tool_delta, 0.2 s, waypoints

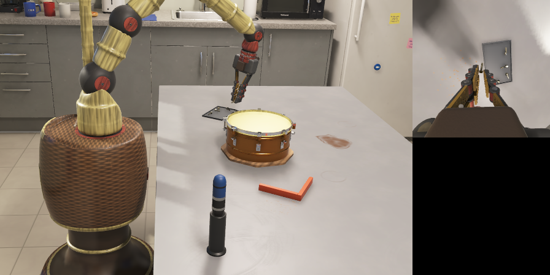R 147 607 1893, -20 98 0, -82 -17 54, 10. Base. Camera 694, 1 39 92, 100 -3 0

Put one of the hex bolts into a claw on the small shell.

R523467472483498489490 B500500500
